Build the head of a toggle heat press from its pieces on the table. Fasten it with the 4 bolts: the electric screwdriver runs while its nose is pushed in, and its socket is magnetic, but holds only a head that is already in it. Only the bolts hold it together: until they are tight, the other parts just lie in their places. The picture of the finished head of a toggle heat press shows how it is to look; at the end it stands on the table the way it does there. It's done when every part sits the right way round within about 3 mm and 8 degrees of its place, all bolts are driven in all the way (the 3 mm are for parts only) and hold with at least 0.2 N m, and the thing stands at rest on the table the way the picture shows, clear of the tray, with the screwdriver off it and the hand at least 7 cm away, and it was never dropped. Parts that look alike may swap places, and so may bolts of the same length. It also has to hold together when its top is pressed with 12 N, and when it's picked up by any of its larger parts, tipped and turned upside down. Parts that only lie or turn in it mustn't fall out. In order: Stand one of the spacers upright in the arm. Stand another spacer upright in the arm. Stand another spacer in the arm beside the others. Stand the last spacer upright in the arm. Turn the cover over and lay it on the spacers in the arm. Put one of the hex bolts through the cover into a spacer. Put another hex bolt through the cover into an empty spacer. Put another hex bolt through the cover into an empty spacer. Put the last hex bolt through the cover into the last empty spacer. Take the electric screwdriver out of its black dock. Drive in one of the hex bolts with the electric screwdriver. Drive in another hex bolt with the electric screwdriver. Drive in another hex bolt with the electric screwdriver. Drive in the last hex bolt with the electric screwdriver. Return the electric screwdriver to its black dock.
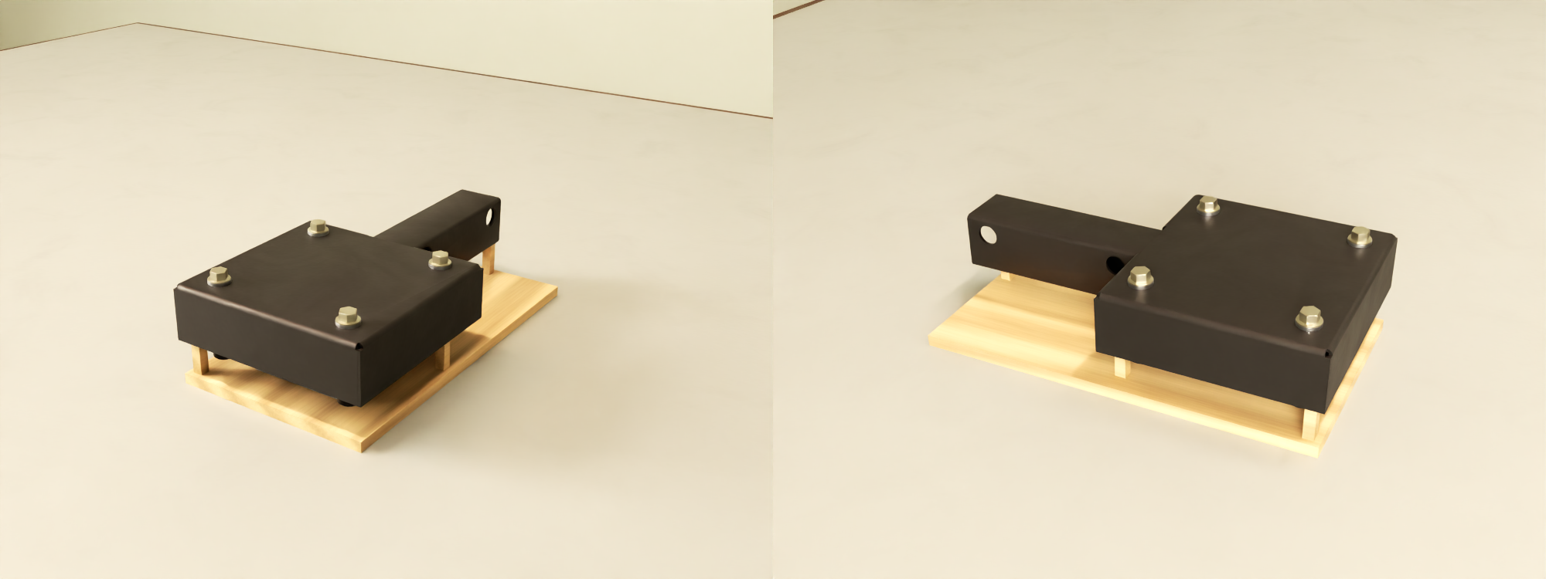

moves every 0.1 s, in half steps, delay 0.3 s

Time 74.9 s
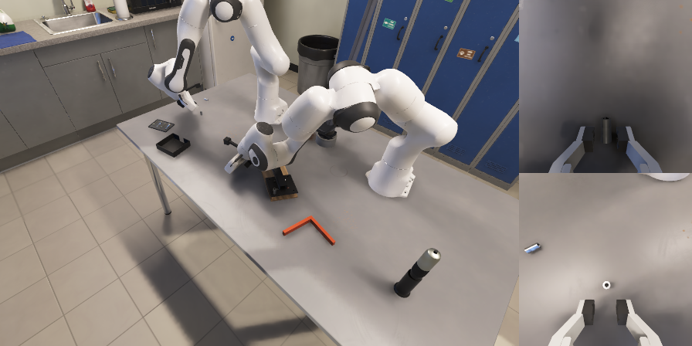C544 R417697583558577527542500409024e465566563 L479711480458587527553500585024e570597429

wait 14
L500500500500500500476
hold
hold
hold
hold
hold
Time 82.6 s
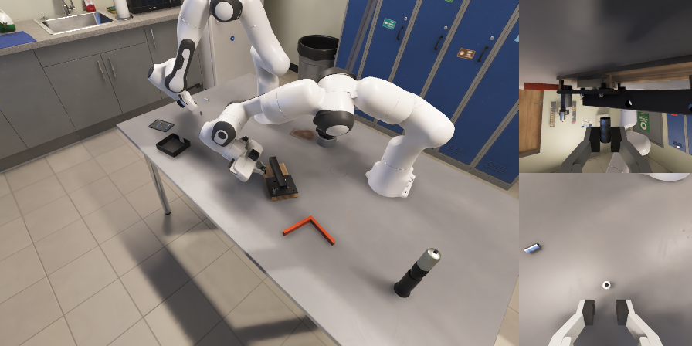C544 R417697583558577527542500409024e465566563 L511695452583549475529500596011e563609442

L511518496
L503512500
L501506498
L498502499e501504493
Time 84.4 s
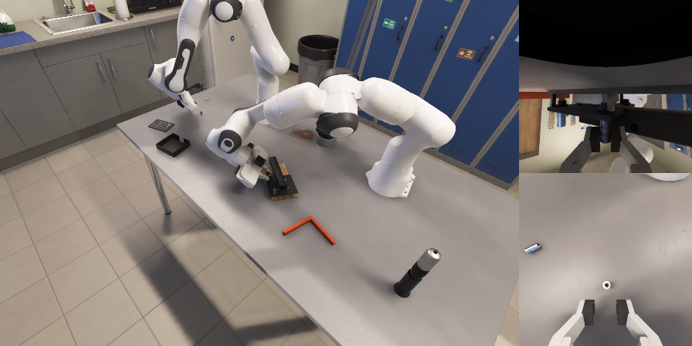C544 R417697583558577527542500409024e465566563 L516701450583550475529500596011e564607438

L500502500
hold
hold
hold
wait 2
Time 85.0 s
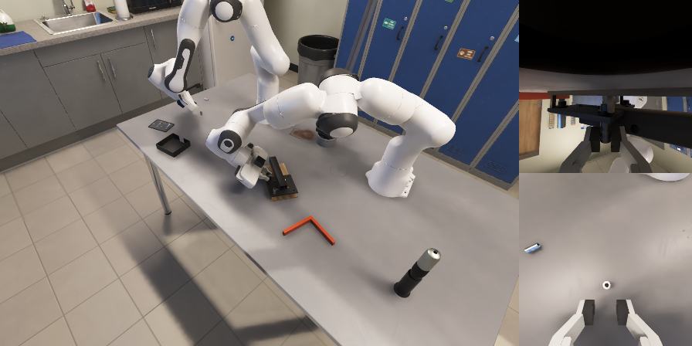C544 R417697583558577527542500409024e465566563 L516701450583549475529500596011e564607438

L500502500500500500514
L500502500500500500508
hold
hold
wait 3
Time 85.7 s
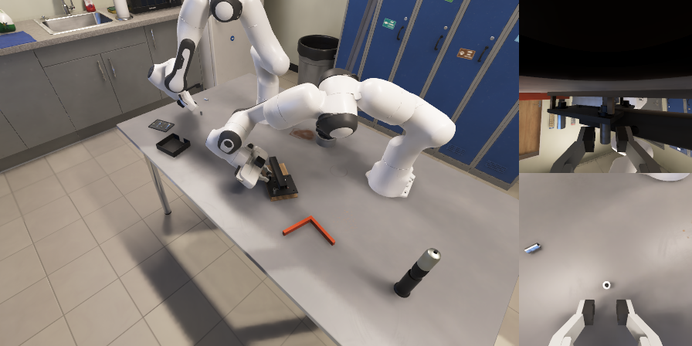C544 R417697583558577527542500409024e465566563 L516701450583549475529500596019e563608438

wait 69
R498500499 L500496500
R498500496 L500484500
R498502496 L499468502
L499450502
L506442490502500504500
L523446464503498508500
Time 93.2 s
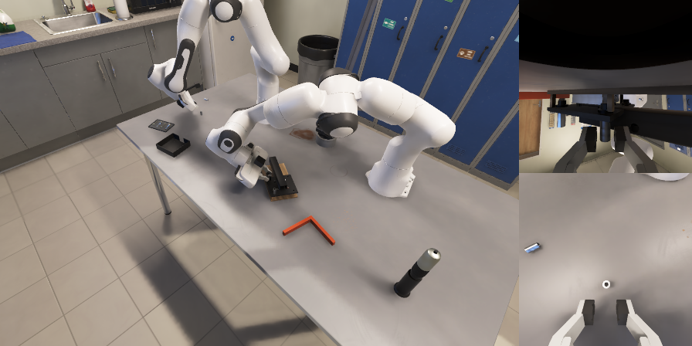C544 R417697582558577527542500409024e465566563 L516700450583549475529500596019e564607438

L541458441504494514500
L550470424505492518500
L553474416506490521500e576414447
L554478414507490522500
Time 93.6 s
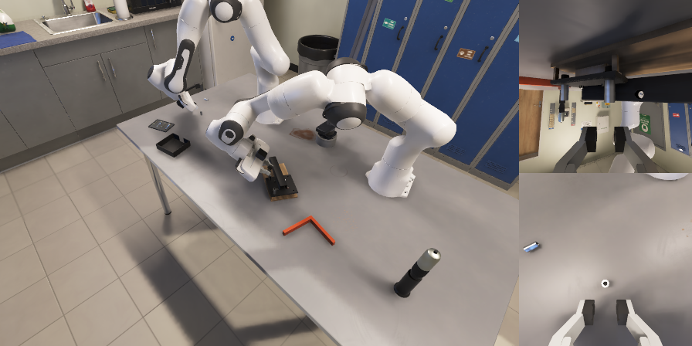C544 R417697582558577527542500409024e465566562 L518689447582552476528500596019e568596435

L553480416507492522500
L551482417506492521500
L553482416503492521500
L552480413503492521500
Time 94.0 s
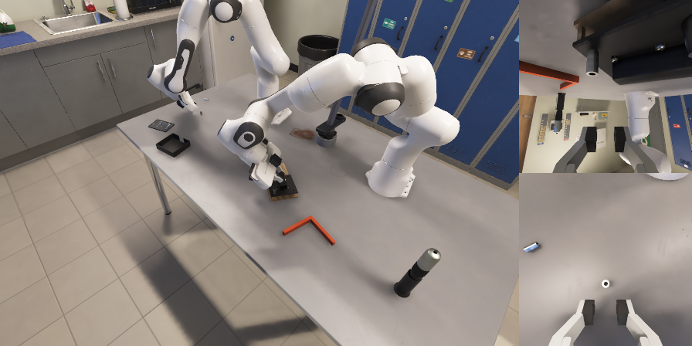C544 R417697582558577527542500409024e465566562 L529684430575564482523500597019e583578425

L552480413504492522500
L551480412504490522500
L548480415503490521500
L550478416503492521500
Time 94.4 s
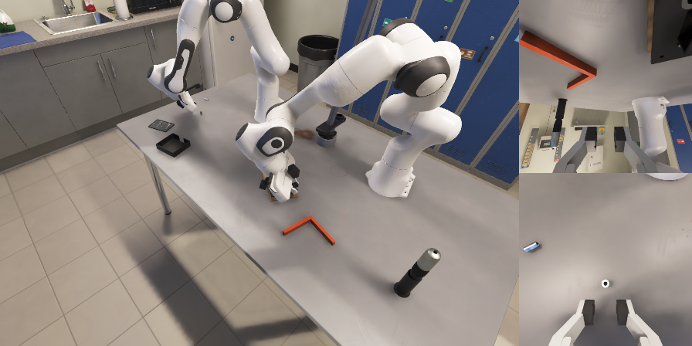C544 R417697582558577527542500409024e465566562 L540680412565575488518500598019e599565423

L553480419503492521500
L556480418501492523500
L557480420501492523500
L559478421500492524500
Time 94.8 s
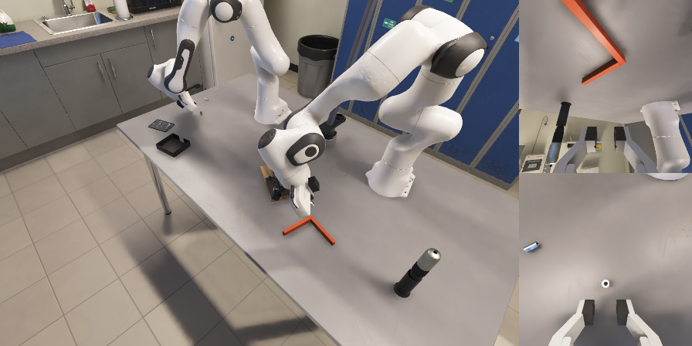C544 R417697582558577527542500409024e465566562 L551676394553584494512499599019e612557427

L559480427500492521500
L555482437500492518500
L548486449500492516500
L534490464499494513500
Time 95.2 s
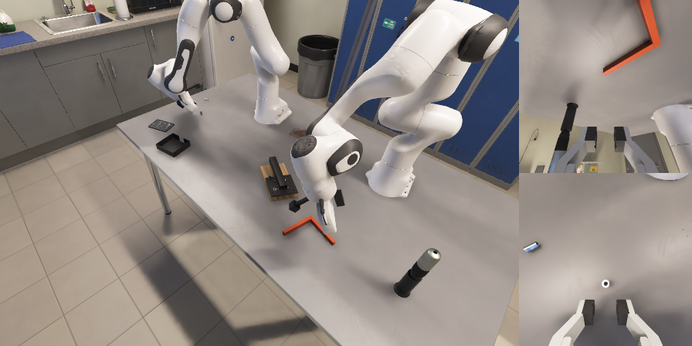C544 R417697582558577527542500409024e465566562 L563672377539592498506499600019e622552432

L521492479499498507500
L508496491
hold
hold
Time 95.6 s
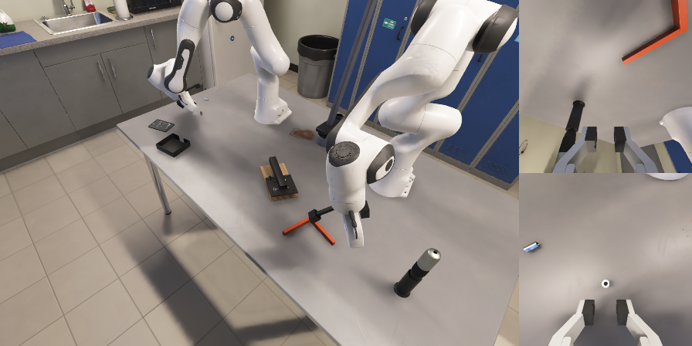C544 R417697582558577527542500409024e465566562 L573669366527596500501499600019e627550436

hold
L500500500
hold
hold
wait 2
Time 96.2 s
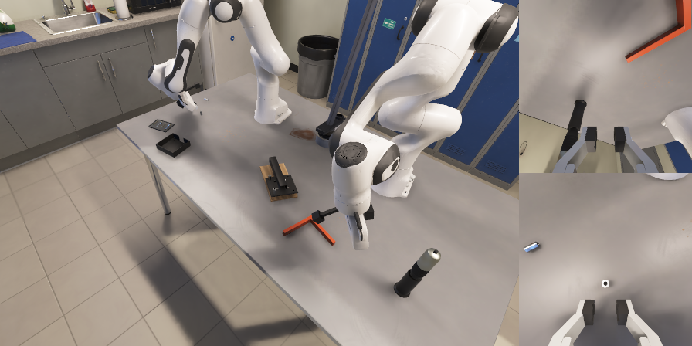C544 R417697582558577527542500409024e465566562 L574668365527596500501500600019e627550436

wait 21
R506506502
R515516508
R525526511
R528530514
R522530508
R514528505
R506524502
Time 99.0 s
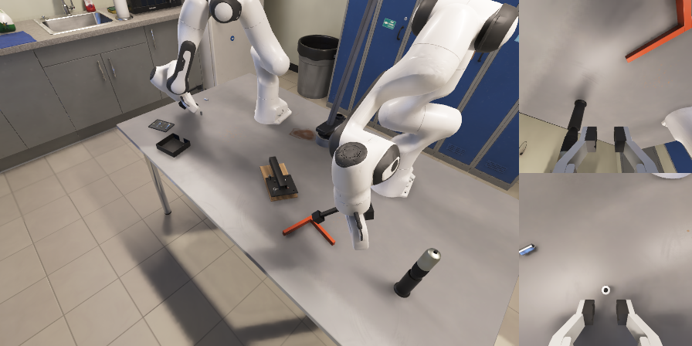C544 R420700584558577527542500409024e465567562 L574668365527596500501500600019e627550436

R503520503
R500512500
hold
R500502500
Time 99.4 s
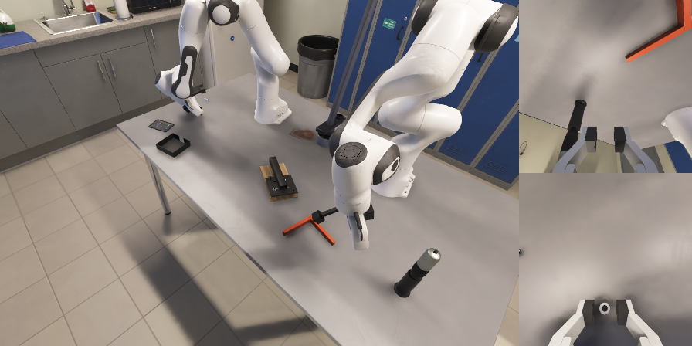C544 R423706585558576527542500409024e462569561 L574668365527596500501500600019e627550436

hold
hold
hold
hold
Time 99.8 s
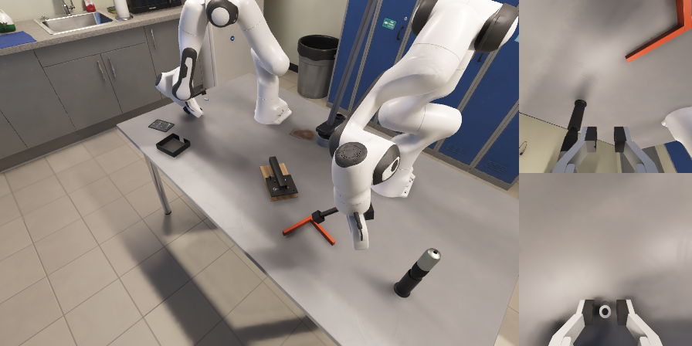C544 R423708585558577527542500409024e461570561 L574668365527596500501500600019e627550436

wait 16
R500500500498500499476
hold
hold
hold
hold
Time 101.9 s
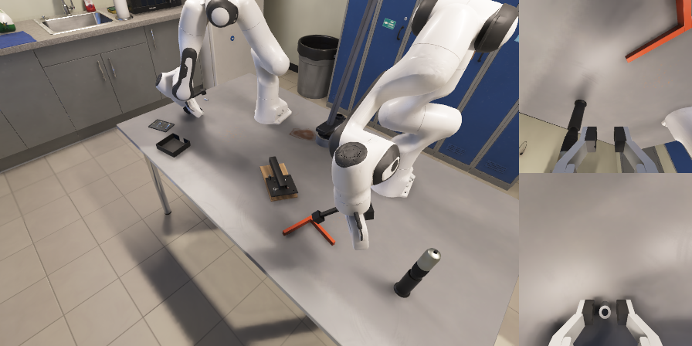C544 R423708585558577527542500409018e461570561 L574668365527596500501500600019e627550436

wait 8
R500488500
R500472500
R496450489
R495434472
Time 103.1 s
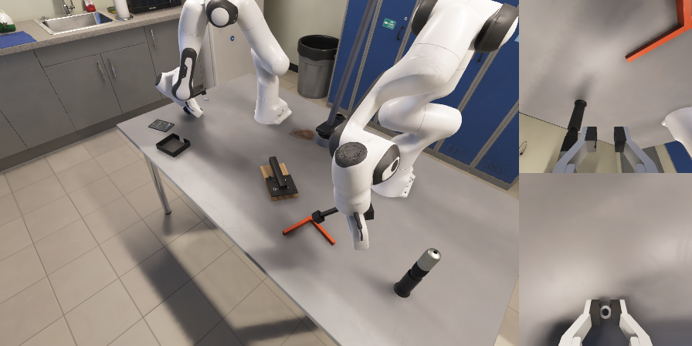C544 R424708585559576527542500409010e461570561 L574668365527596500501500600019e627550436

R494428449
R496432432500498500500
R503448412
R513468397501496498500
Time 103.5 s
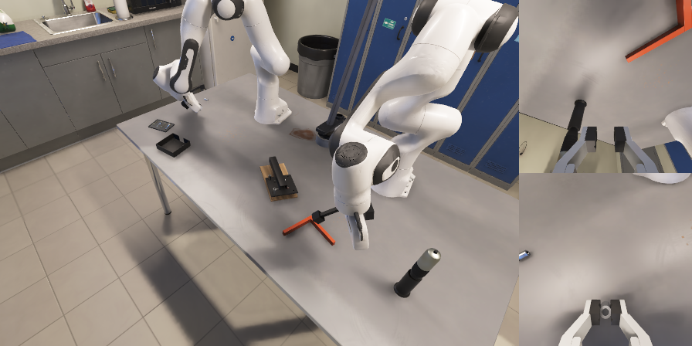C544 R423697581558577527542500409010e467564563 L574668365527596500501500600019e627550436

R523488392
R526500392
R529502395498498499500
R530500396
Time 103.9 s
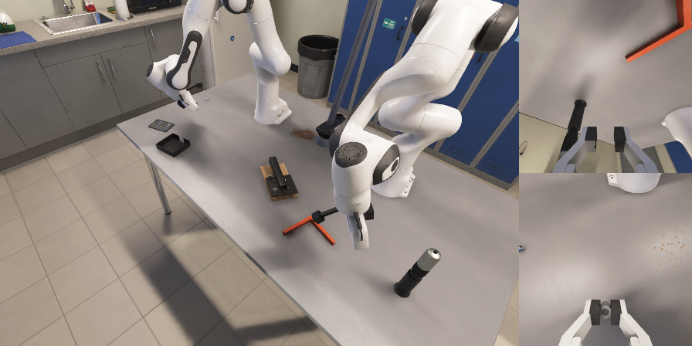C544 R424687562557577529544501410010e475560562 L574668365527596500501500600019e627550436

R530498396497498500500
R530498396498498499500
R537500397500496500500
R543502397
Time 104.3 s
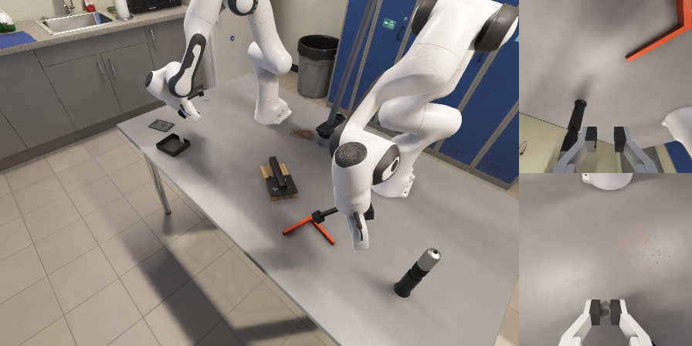C544 R430687540557577529545500411010e477560556 L574668365527596500501500600019e627550436

R550502400
R556502406498498499500
R564502412498496499500
R571500416
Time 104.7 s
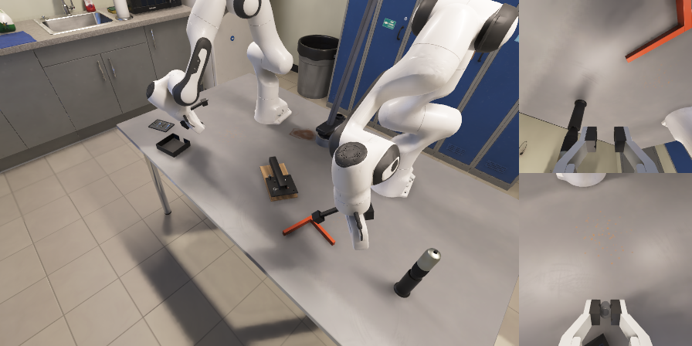C544 R439687518556577531547501412010e479562550 L574668365527596500501500600019e627550436

R577498424
R584498435500498500500
R588498442
R593498446498498499500
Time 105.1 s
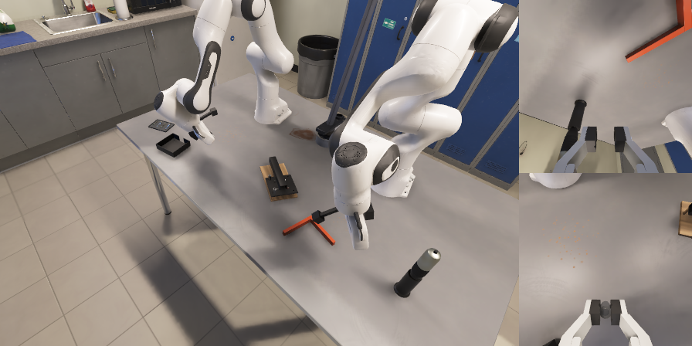C544 R453687499556577531549500413010e483563544 L574668365527596500501500600019e627550436

R597500450498498499500
R601502455
R604504458499498502500
R604502458497496500500
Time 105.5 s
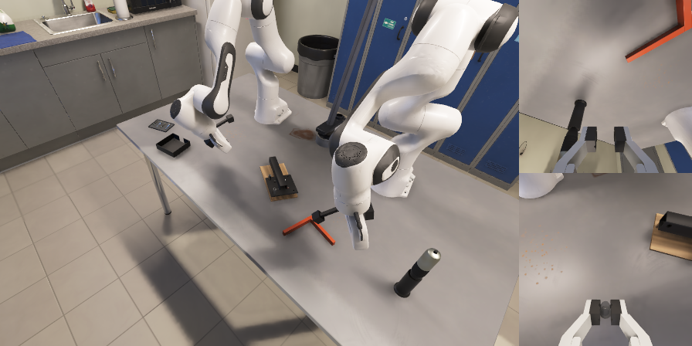C544 R472687487556577532550500414010e488562541 L574668365527596500501500600019e627550436

R604500458
R599498457e531502482
R599498457500498500500
R598500455
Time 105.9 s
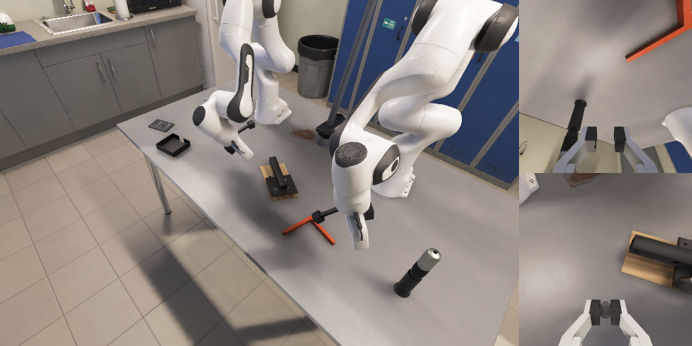C544 R494688477554577533552500415010e494562539 L574668365527596500501500600019e627550436

R597506450
R593512443498498499500
R580520442
R564524445498498499500
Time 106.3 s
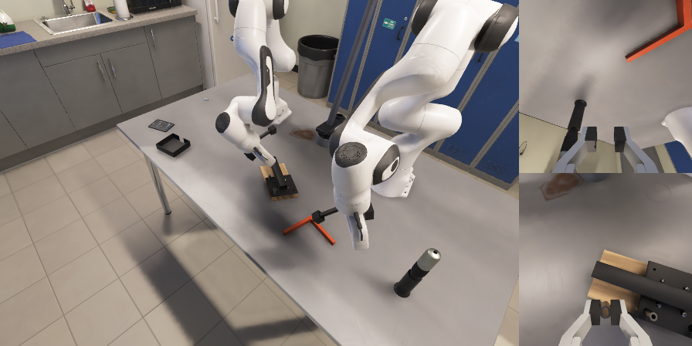C544 R515688468554577534553500415010e501563535 L574668365527596500501500600019e627550436

R545522455
R528516468
R512510484
hold
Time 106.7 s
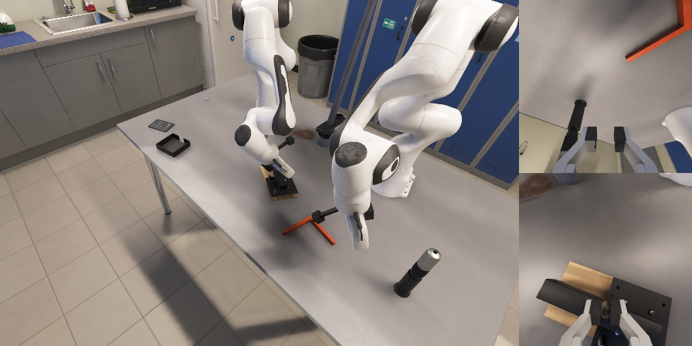C544 R531692456553577535555500416010e504569527 L574668365527596500501500600019e627550436

R498500499500500500500
hold
R499500502
hold
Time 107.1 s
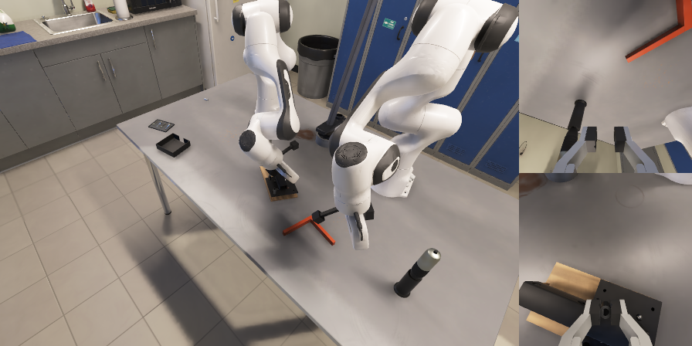C544 R534693453554577535555500416010e504572523 L574668365527596500501500600019e627550436

hold
hold
hold
hold
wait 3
